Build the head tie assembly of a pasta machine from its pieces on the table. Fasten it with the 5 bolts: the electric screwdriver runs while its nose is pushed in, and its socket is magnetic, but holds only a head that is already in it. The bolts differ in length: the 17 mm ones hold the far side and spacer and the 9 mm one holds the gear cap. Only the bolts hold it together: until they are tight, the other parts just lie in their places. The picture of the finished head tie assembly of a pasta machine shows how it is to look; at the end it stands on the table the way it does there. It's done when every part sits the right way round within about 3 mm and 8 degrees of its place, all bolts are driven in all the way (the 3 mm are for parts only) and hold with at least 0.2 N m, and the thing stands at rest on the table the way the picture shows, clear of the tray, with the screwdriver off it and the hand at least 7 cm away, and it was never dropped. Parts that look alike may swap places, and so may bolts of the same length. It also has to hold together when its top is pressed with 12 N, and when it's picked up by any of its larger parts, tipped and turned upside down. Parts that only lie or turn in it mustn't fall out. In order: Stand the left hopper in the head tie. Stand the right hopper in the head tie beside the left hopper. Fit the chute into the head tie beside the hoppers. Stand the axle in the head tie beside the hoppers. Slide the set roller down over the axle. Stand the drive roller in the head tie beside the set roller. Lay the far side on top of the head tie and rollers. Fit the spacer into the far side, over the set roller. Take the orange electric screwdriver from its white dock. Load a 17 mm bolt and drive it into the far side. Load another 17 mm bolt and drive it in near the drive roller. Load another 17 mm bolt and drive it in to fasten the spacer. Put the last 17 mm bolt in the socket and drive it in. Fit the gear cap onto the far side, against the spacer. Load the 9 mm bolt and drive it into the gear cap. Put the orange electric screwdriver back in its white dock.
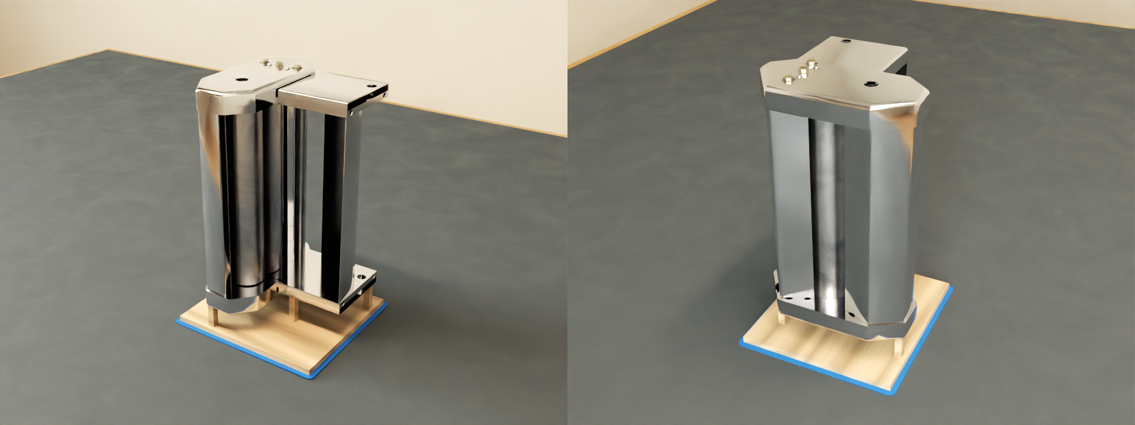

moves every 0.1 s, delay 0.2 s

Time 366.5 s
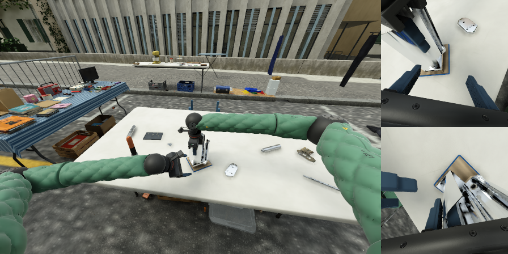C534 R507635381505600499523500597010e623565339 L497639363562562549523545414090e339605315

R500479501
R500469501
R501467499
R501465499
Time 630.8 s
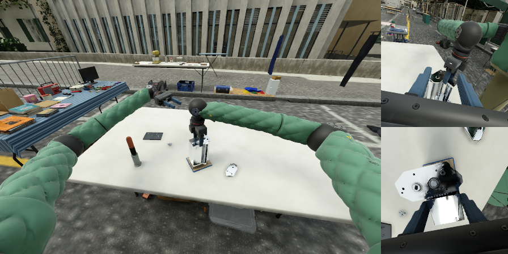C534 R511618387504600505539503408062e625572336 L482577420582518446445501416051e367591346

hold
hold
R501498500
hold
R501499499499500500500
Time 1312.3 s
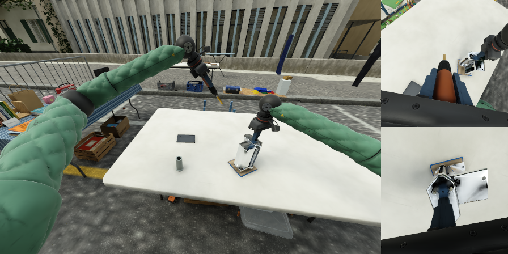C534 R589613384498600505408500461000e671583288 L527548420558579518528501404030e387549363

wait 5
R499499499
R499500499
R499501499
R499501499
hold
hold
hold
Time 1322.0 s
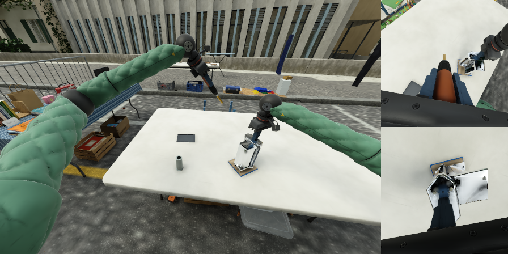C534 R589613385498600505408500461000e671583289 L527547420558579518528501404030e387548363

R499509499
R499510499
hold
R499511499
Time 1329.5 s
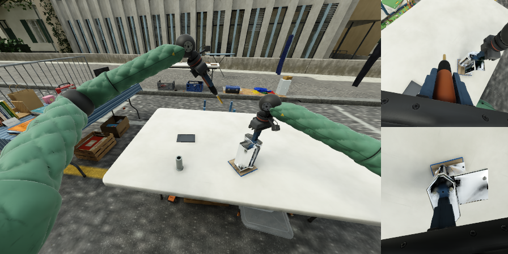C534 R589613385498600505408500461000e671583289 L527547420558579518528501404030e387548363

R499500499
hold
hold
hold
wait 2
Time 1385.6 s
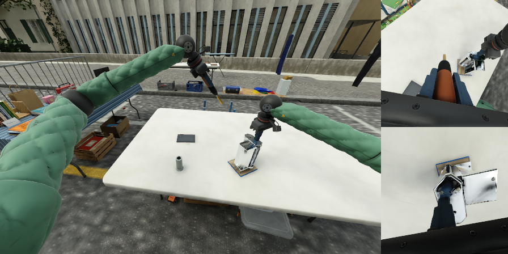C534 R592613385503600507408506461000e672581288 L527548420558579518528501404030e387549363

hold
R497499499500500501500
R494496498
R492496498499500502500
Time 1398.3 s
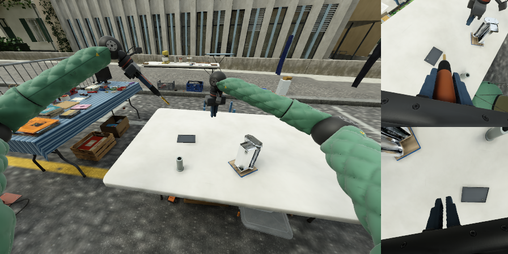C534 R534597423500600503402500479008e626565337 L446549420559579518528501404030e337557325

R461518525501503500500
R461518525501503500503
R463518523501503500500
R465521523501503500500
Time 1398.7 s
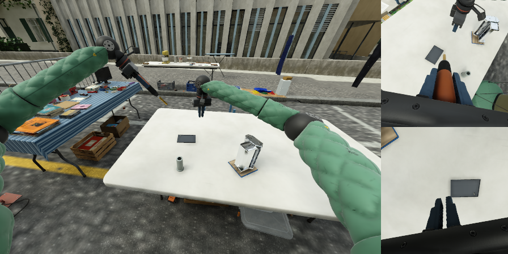C534 R516605436500600502401501484008e605567346 L444549420558579518528501404030e336557324

R466526522501503501500
R466531520500503501500e441517508
R468537518500503500500 Le504501505
R471541516501503500500
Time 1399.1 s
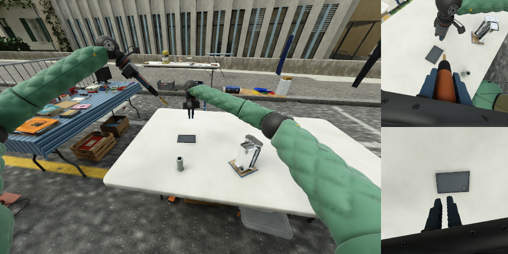C534 R500615446500600502401501489011e585569351 L445549420558579518528501404030e336557324

R474543515501504500500
R480543513501504500500
R486539510
R493531507501501500500
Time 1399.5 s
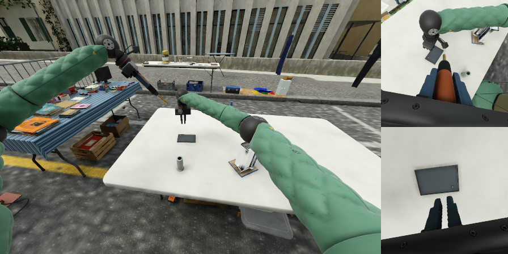C534 R487632455501600501400501494011e564575353 L445549420558579518528501404030e336556324

R496529504
R497528501501501500500
R499522500
R499516499
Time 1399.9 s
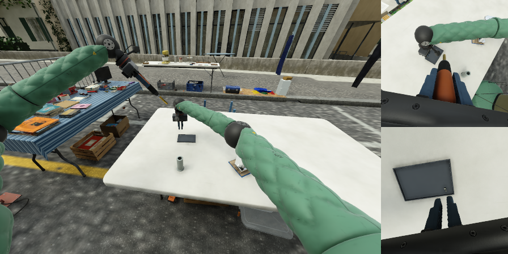C534 R482648459501600501400501496011e551580351 L445548420558579518528501404030e337555324

R501513498
R501509497
R502504497
R501501497
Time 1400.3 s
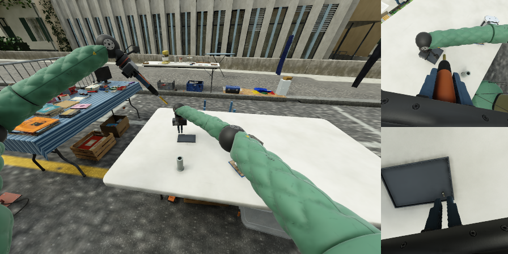C534 R481657460501600501400501497011e546584350 L445548420558579518528501404030e337556324

hold
R501498497
hold
hold
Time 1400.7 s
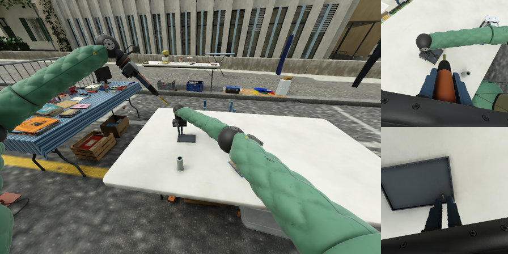C534 R481659460501600501400501497011e545585350 L445548420558579518528501404030e337556324

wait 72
R501498497
R502503496500501501500
R503507495
R503508495
R502506496
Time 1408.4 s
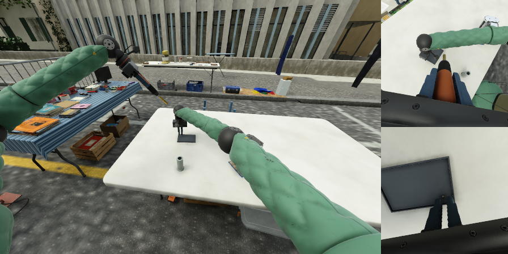C534 R481661460500600501400500498011e545585350 L445548420558579518528501404030e337556324

hold
hold
hold
hold
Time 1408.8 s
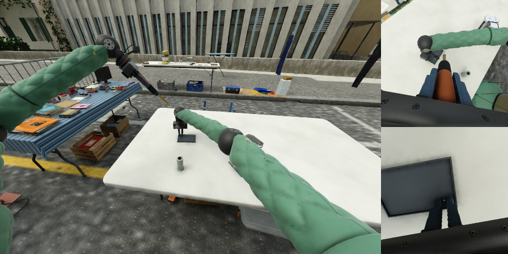C534 R482664459500600501400500498011e545587349 L445549420558579518528501404030e337556324

hold
R501498497
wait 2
R502499497
R502500497
hold
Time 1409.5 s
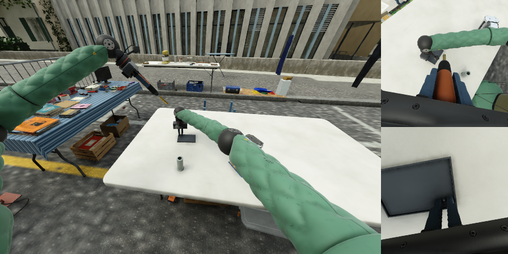C534 R482664459500600501400500498011e545587349 L445549420558579518528501404030e337556324

R501499497
R501500497
R501500496
R502497496
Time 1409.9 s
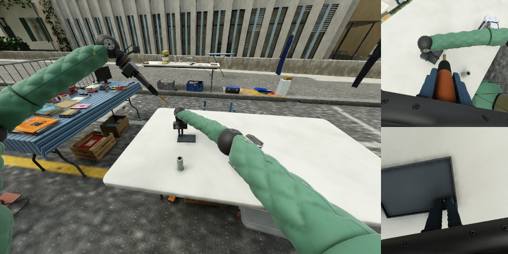C534 R482665459500600501400500498011e544588349 L445548420558579518528501404030e337556324

hold
hold
L501497498
hold
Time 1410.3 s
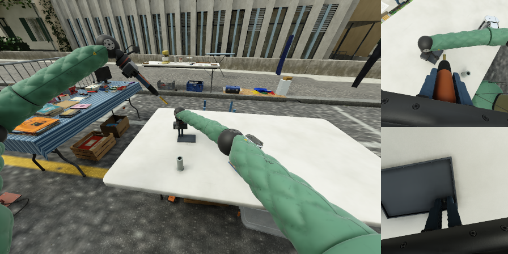C534 R482665459500600501400500498011e545588349 L445549420558579518528501404030e337556324

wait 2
R501498497
hold
R501497497500500500497
hold
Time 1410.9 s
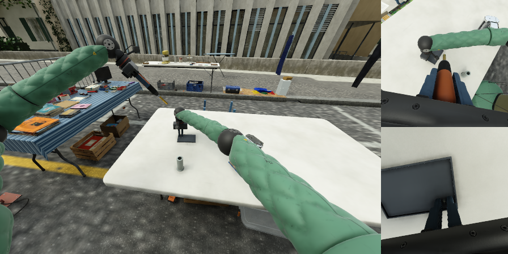C534 R482665459500600501400500498011e545588349 L445549420558579518528501404030e337556324

R501497497500500500497
hold
hold
R502497496
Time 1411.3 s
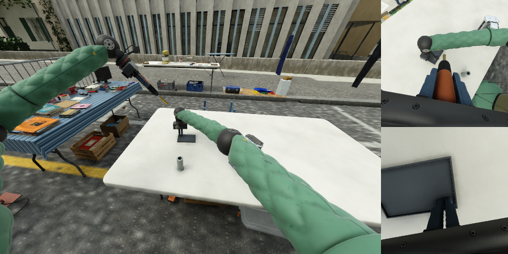C534 R482665459501600501400501498006e544587349 L445549420558579518528501404030e337556324

hold
R502497497500500500507
R501497497
hold
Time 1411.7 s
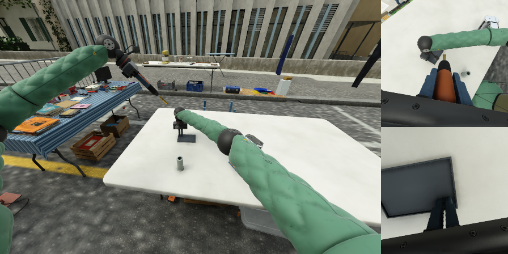C534 R482665459501600501400501498006e544587349 L445549420558579518528501404030e337556324

hold
hold
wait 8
R502495495
R503491494
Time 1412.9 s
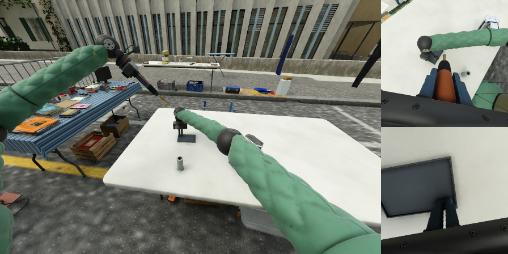C534 R482664459501600501400501498006e544587349 L445549420558579518528501404030e337556324

R506492492
R507496489500500501500
R506501490
R502504495
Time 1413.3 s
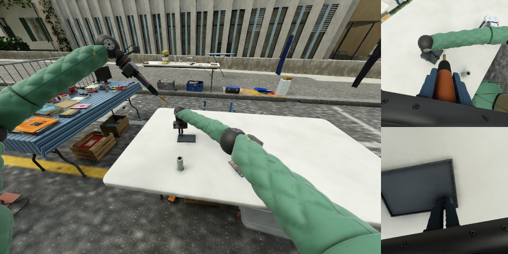C534 R482663458501600501400501498006e549587350 L445549420558579518528501404030e337556324

hold
R500500498
hold
hold
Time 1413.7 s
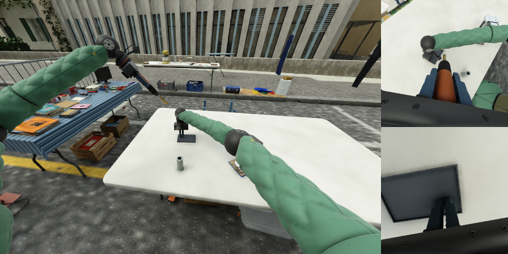C534 R483664456500600501400500498006e552589350 L445549420558579518528501404030e336556324

R502497498
hold
hold
R501498498500500500515
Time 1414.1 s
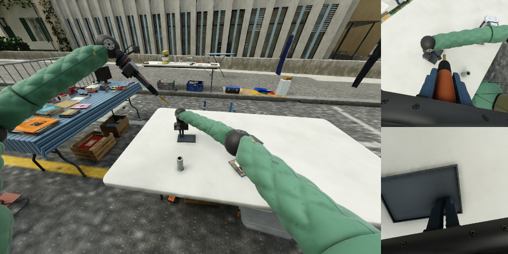C534 R484665456500600501400500498006e553589350 L445549420558579518528501404030e336556324

R501498498500500500505
hold
hold
hold
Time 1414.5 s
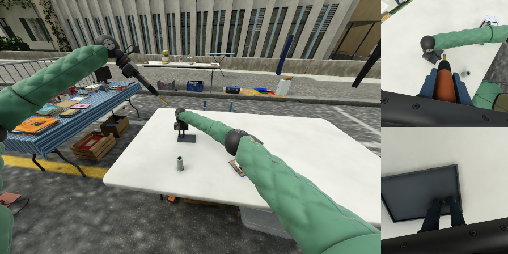C534 R484665456500600501400500498012e552589350 L445549420558579518528501404030e337556324

R501494498
R501488498
R501484498
R501484498
R501488498
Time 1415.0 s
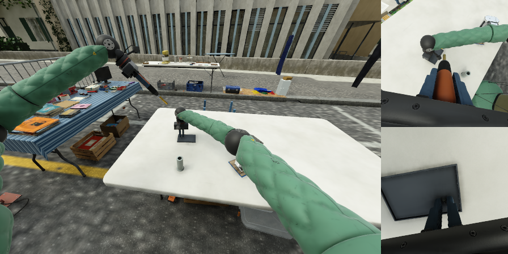C534 R484662456500600501400500498011e553588350 L445549420558579518528501404030e337556324

hold
hold
hold
hold
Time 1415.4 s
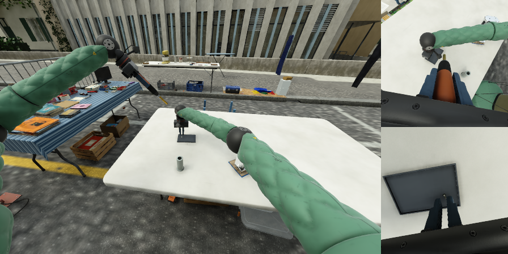C534 R484658456500600501400500498011e554586351 L445549420558579518528501404030e336556324

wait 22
R500498498500500500503
R500498500501499500500
R500498503501497500500
R501499505500497500495
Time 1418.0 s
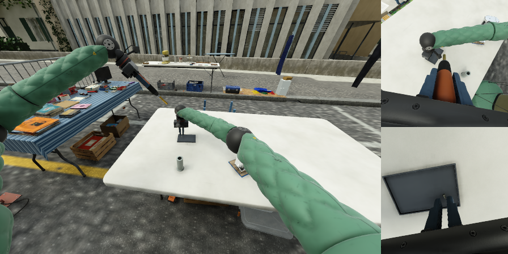C534 R483658456500600501400500498013e554586350 L445549420558579518528501404030e336556324

R501499504500498500500
hold
R501497498
hold
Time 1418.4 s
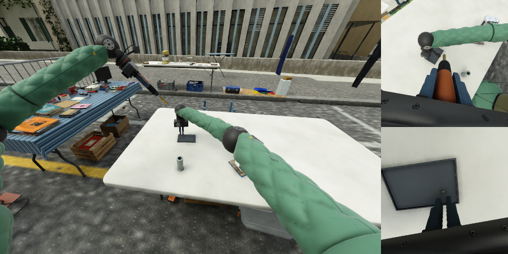C534 R484659459500600501400500494009e550585350 L445549420558579518528501404030e337556324

R501497498
hold
hold
hold
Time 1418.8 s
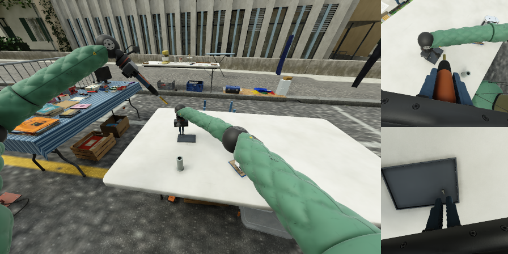C534 R483659459500600501400500494009e550585350 L445549420558579518528501404030e336556324

hold
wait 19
R501503497
R501509497
R501510497
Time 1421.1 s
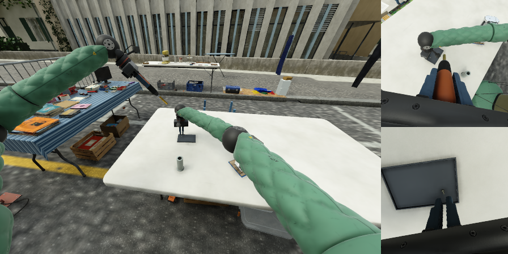C534 R483659459500600501400500494009e549585350 L445549420558579518528501404030e336556324

R501508497
R501504497
hold
hold
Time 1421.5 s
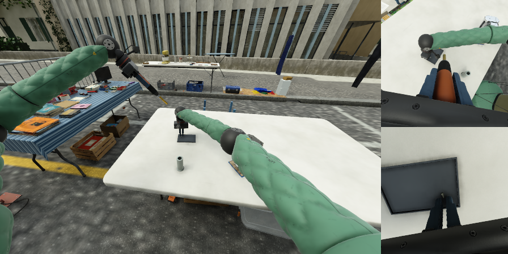C534 R483663459500600501400500494009e547587350 L445549420558579518528501404030e337556324

hold
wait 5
R502499497
hold
R501499497
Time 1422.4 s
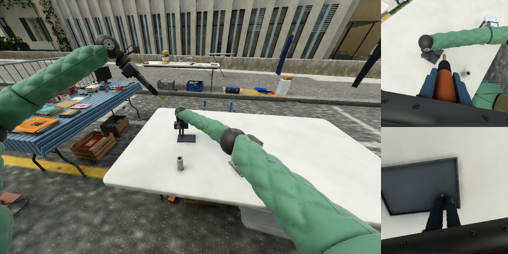C534 R483664459500600501400500494009e547587350 L445549420558579518528501404030e337556324

R501499497
R501500497
hold
R502498496
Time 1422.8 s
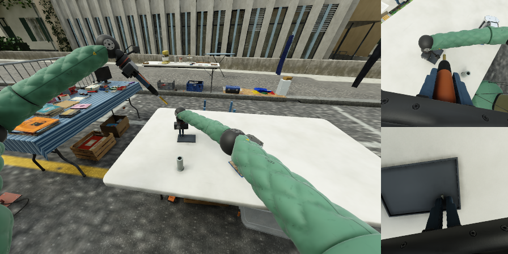C534 R483665459500600501400500494009e547588350 L445549420558579518528501404030e337556324

hold
hold
R501498498
hold
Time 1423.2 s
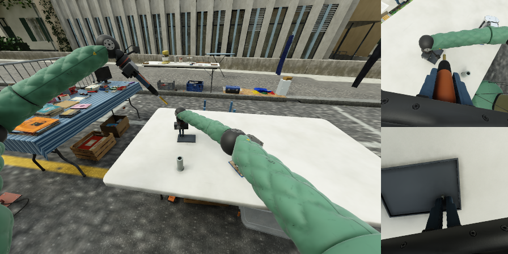C534 R483665459500600501400500494009e548588350 L445549420558579518528501404030e337556324

hold
hold
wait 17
R501497497501500500491
R501497498
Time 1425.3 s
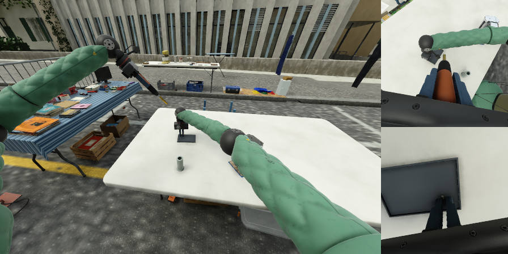C534 R483665459500600501400500494009e547588350 L445549420558579518528501404030e337556324

hold
hold
hold
hold
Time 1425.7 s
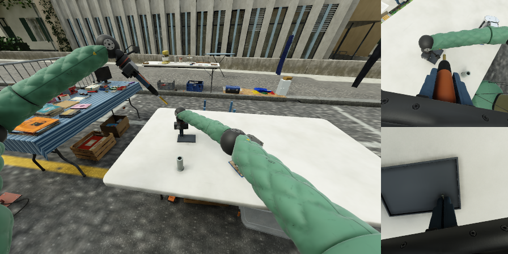C534 R483665459500600502400501494001e548588350 L445549420558579518528501404030e337556324

hold
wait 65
R501494497 L503497498
R501484497 L513497498
R502473497 L526496498
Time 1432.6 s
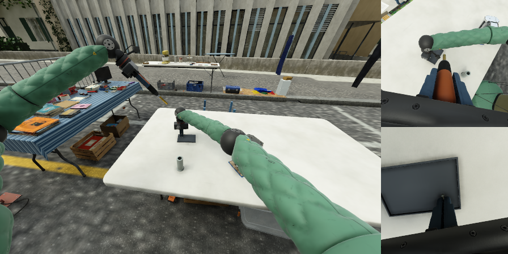C534 R483665459500600502400501494002e548588350 L445549420558579518528501404030e337556324

R504467497499502501500 L540498500
R508467496499504502500 L548500502
R514469494499507504500 L551501500
R521473491498510505500 L550499498e527500526
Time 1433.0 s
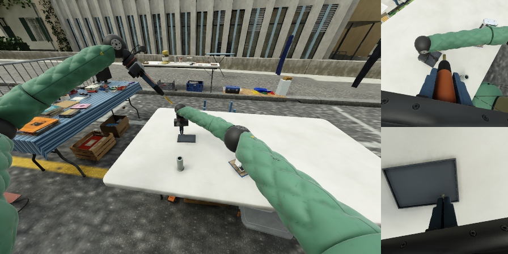C534 R484655459500600501400500495002e553584351 L455548420558579518528501404030e342555330

R530471487497514507500 L551498497
R535470484496517508500 L551497497
R539472484494518509500 L552497496
R539472485493519509500 L551496497
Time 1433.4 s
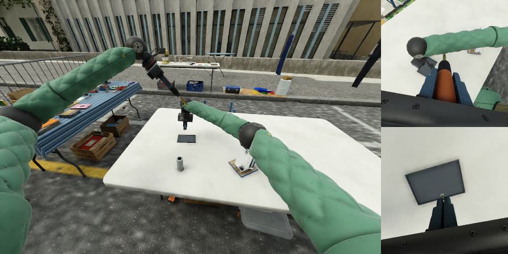C534 R493644455493600500401493511002e571581351 L477550420558579518528501404030e353555341

R539471485493519509500e536508492 L551496499
R537470484493518508500 L550497501e538497524
R539468484492519508500e533505490 L552499501
R537467484491518508500 L550498500e541498522
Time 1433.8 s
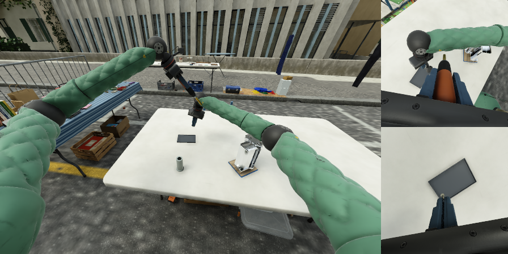C534 R508631448479598495410483539002e593582347 L499549419558579518528501404030e367554351

R538471483490517507500 L544500499
R538467485490517507500 L536495499
R539469485489518507500 L527502499
R539468486489517507500 L521506500
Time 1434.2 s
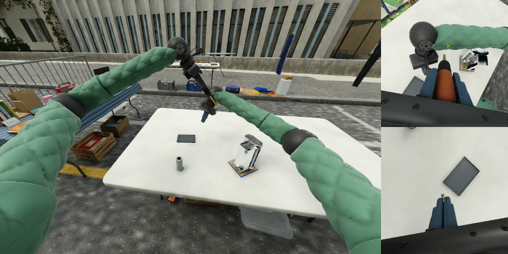C534 R525618441466594491427480565002e611583340 L521550420558579518528501404030e382551360

R540466486489517507500 L516510501
R540467485488516507500 L512510501
R536470486489514506500 L508508501
R529476488490511504500 L506504500
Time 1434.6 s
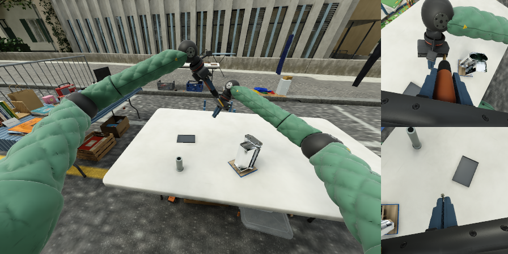C534 R542605435454588487449485585002e626582333 L531554421558579518528501404030e390552363

R521482492492508503500 L503501499
R515485495494506503500 L501500499
R510490496496504502500 L500499499
R507493497497503501500
